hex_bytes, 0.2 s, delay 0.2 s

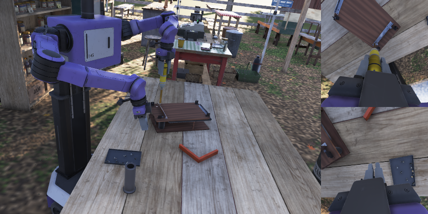R -14 578 949, 26 96 6, -5 8 -100, 9. L 58 406 1233, 0 100 0, -74 0 -67, 34. Base. Camera 685, 4 45 89, 100 -10 0

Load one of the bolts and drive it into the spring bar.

73B9BC8DA79D7068CBE6B7F97FC80A800800800FEE800800800
